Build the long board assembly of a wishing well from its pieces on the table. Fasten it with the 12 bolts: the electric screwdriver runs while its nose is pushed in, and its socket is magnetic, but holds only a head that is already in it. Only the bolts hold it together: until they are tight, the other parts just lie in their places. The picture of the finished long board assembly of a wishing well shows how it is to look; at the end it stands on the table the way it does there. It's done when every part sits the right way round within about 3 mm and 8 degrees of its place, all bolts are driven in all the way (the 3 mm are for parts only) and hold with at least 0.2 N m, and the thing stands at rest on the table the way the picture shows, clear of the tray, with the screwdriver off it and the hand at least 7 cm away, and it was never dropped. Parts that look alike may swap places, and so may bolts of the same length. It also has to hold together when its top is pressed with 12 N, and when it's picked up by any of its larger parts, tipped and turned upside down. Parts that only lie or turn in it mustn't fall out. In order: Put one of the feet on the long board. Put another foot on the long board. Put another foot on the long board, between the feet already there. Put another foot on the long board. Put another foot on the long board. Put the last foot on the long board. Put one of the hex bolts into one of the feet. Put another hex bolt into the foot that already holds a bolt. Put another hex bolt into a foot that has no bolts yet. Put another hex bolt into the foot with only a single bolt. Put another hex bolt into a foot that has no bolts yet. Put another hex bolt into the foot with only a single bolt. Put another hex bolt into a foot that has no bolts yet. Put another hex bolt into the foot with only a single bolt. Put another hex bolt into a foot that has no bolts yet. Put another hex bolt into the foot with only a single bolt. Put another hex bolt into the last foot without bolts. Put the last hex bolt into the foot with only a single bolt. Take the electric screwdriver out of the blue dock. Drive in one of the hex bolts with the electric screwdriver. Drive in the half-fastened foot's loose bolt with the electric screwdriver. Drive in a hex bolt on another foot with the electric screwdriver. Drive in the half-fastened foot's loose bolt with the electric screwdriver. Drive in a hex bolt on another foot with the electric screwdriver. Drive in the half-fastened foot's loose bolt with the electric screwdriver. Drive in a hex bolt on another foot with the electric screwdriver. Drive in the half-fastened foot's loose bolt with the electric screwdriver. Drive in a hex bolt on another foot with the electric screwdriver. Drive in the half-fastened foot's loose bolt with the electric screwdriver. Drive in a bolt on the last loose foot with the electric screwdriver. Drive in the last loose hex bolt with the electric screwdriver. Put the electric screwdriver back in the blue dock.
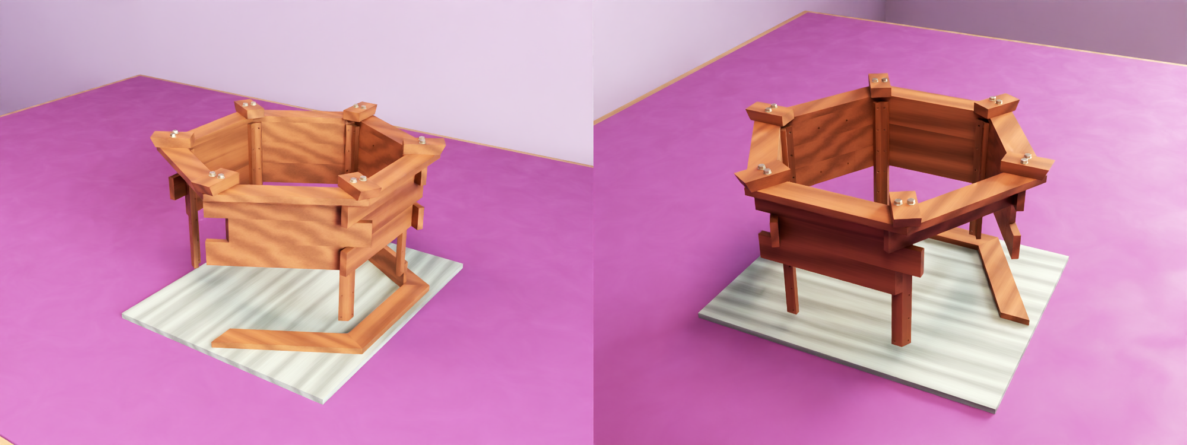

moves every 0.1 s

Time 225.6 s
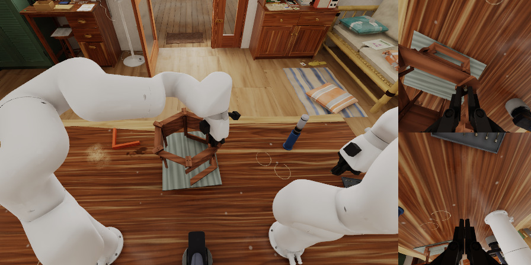C550 R627664342463591482506483402001e584559283 L511650364501600499554499416011e431563298

R448482519497492518500
R448483520497492518500
R449484520498492518500 L500499500
R447484520498492519500 L500496499
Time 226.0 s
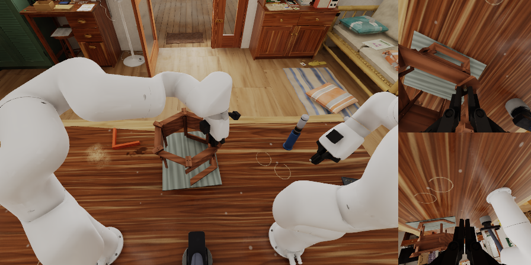C550 R606657350445580474521483404001e585559289 L512650364501600499554499416011e431563298

R448484518497493518500 L501489499
R448484517497492518500 L505476496
R448484517498492518500 L511466491
R447484516498492518500 L522460485
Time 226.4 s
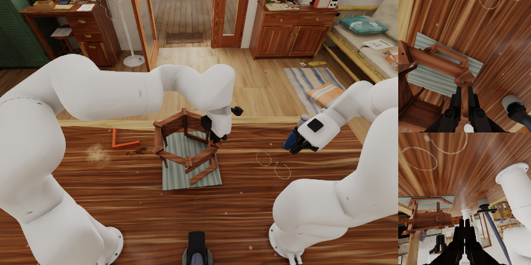C550 R585651356431564465535486407001e585560297 L514641362501600500554499416011e430562297

R447485516498493518500 L530462481
R444486514497492518500 L537464479
R445487511497493518500 L539471481
R443487506497492518500 L536488490
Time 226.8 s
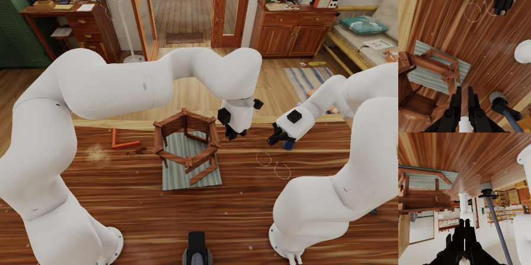C550 R564645362423545455547493412001e583561306 L527627355501600500554499416011e436564299

R446488500498493517500 L529502499
R458492494499495511500 L518510504
R474497491499499506500 L510506504
R485499493
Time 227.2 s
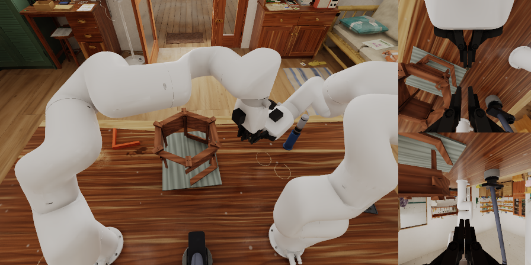C550 R547642360420531448554499416001e581562309 L536628355501600499554499416011e443568303

R491500495
hold
hold
hold
hold
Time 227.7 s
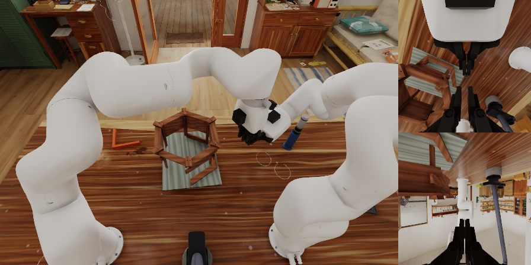C550 R545642359420530448554499416001e581561308 L536628355501600499554499416011e443568303

hold
hold
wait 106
L501501500
L502503501
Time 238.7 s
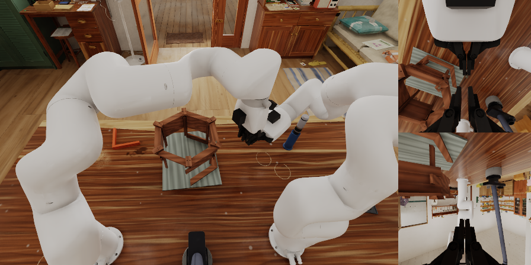C550 R545642359420530448554499416001e581561308 L536628355501600500554499416011e443568303

L504506501
L505510501e507503500
L505513501
L503512501
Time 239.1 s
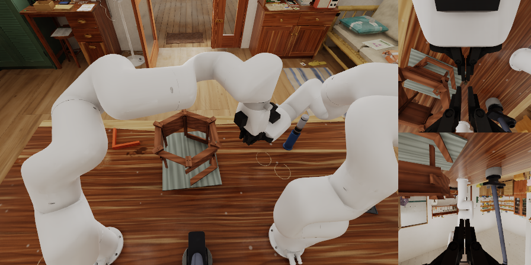C550 R545642359420530448554499416001e581561308 L538632355500600499553499415011e445569304

L501508501
L501504500
L501503500
hold
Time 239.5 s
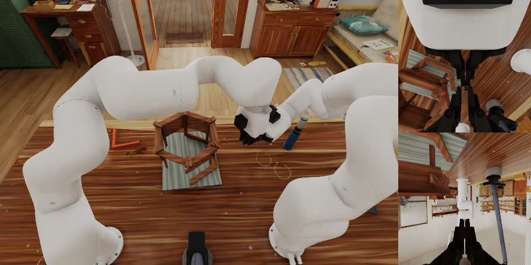C550 R545642359420530448554499416001e581561308 L538635356501600499554499416011e445569304

hold
L500500500500500500489
hold
hold
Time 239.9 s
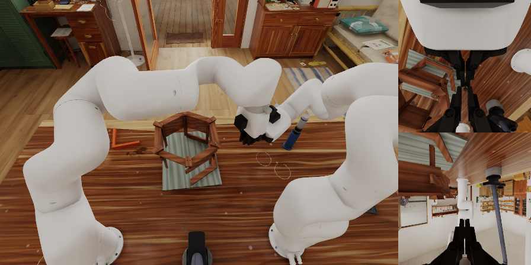C550 R544642359420530449554499416001e581561308 L538635356501600499554499416007e445569304

hold
hold
hold
hold
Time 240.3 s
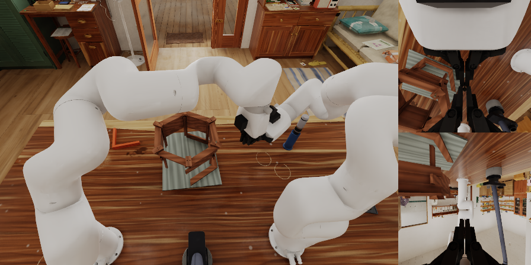C550 R544642359420530449554499416001e581561308 L538635356501600499553499415006e445569304

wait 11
R500500499500500500514
R500500499500500500503
R501500500 L499499500
R504499503 L498498498
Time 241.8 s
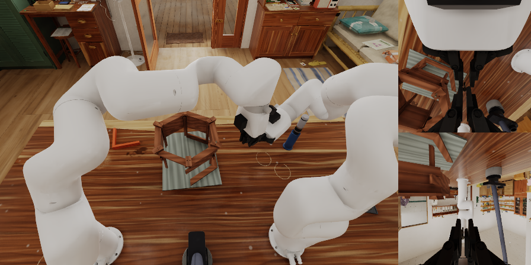C550 R545642359420530449554499416015e581561308 L538635356501600499554499416006e445569304

R509499506500500499500 L494497495500500500500
R518501509501501498500 L485496494500497500500
R527503508501502495500 L475495496500494500500
R537508498502504490500 L464499504500490500500
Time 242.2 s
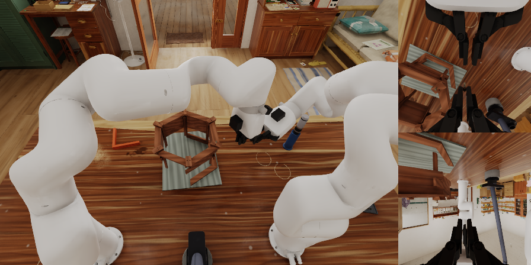C550 R551643362420533450553498415008e582562310 L533633354501600500557499418006e440566301

R541513485503506485500 L457507511500488500500
R543516476503508482500 L455516516499486500500
R542518473503508481500 L460519515499487500500
R542520472503508481500 L471524512500490501500
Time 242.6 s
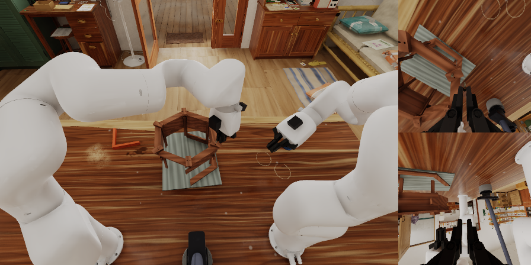C550 R568648354425552459543491410008e584559296 L516638359501600499571499429006e431562296

R543522472504507481500e503500453 L484523507500493500500
R542521474504507481500 L495516502
R542520474503507481500 L498508502
R542520475503507481500 L500503500
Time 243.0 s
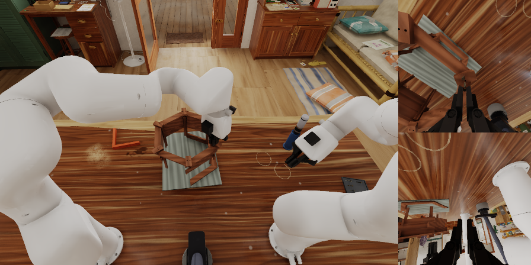C550 R586657343437572470529486405008e584560279 L511645361501600499575499434006e430562296

R543521476503507481500 L500502499
R543521479503507480500
R545521481503507480500
R546520482504507480500
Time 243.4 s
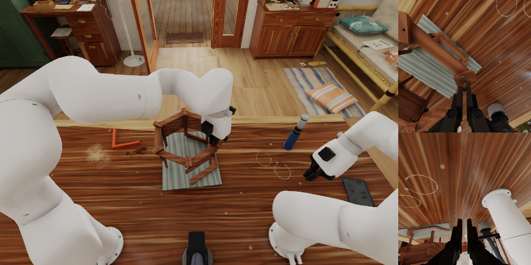C550 R603665334455587479515484402008e580562267 L511645361501600499575499434006e430562296

R547520483503508481500
R548520484503508481500
R549520486503507480500
R549519489503507480500
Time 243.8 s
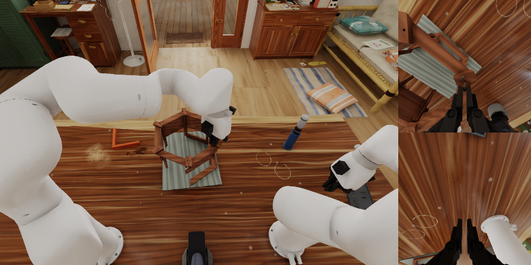C550 R623674328477596487500487401008e575563265 L511645361501600499575499434006e430562296

R550519491503507481500
R552519493503508481500
R550518496503508481500
R547517498503507481500
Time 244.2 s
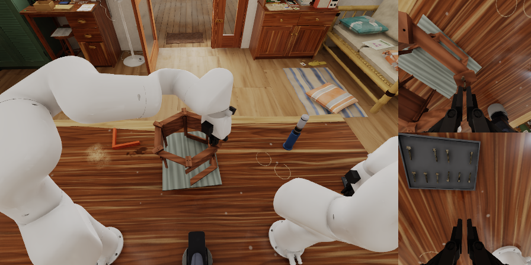C550 R644681325501600492487493401008e577561273 L511645361501600499575499434006e430562296

R540515500503506484500
R530511502502504488500
R518507502502503492500
R508503502501501495500
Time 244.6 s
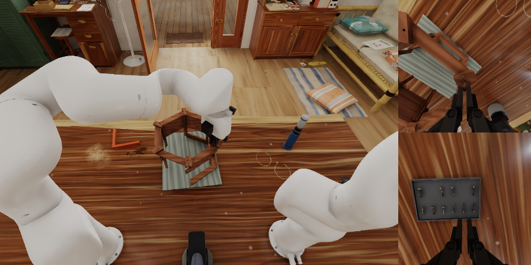C550 R656686325517598495480498402008e583559283 L511645361501600499575499434006e430562296

hold
hold
R500500500
hold
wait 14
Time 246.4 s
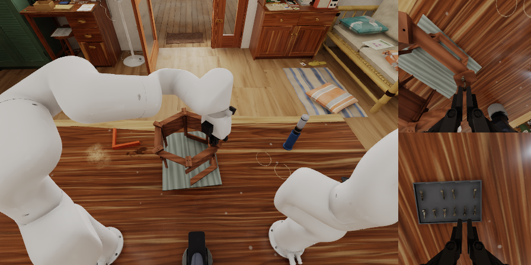C550 R657686325519598495479499402008e583559284 L511645361501600499575499434006e430562296

R502502500 L500501500
R505504499 L500502500
R509507497500501500500 L500504499
R513509496 L500504499
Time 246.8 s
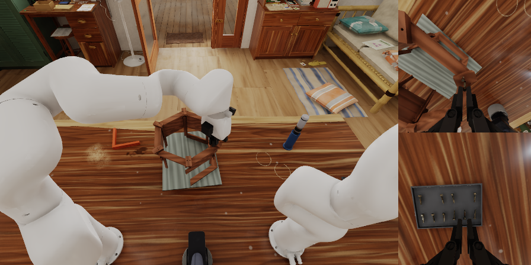C550 R659688325519598495478499402008e585559286 L511646361501600499575499434006e430562296

R515514496500501500500 L500503499
R514517497 L501503500
R509516498 L500503500
R504511498 L500503500
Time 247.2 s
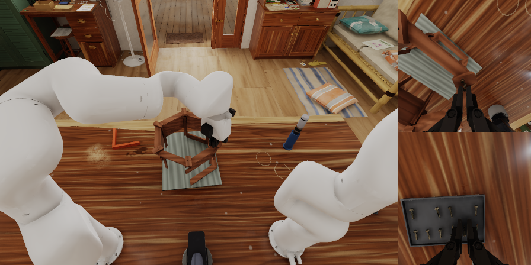C550 R664694324518598495478499402008e592560296 L511648361501600499575499434006e430562296

R500506499
R500504500 L500501500
hold
hold
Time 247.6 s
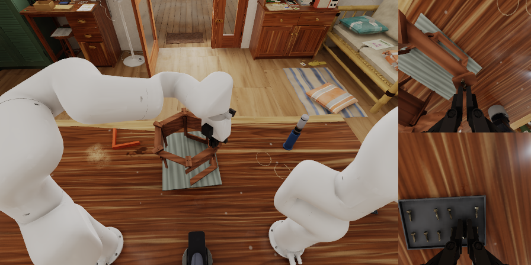C550 R664695323519598495478499402008e593561297 L512648361501600499575499434006e430562296

hold
R499502500500501500495
hold
R499502500500500500500
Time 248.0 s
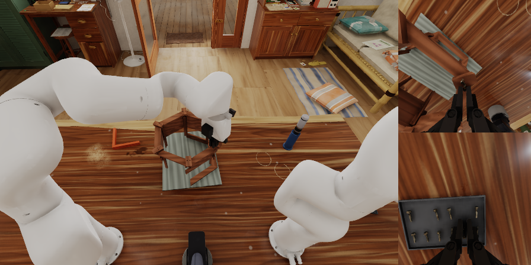C550 R664695324519598495477499403004e593561297 L511648361501600499575499434006e430562296

hold
hold
hold
hold
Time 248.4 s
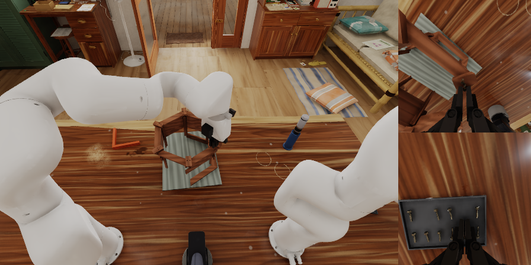C550 R664695324519598495478499403002e593561298 L511648361501600499575499434006e430562296

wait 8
R499501499
R499497499 L500501500
R499491499 L500502500
R497479502500499503500 L500504500
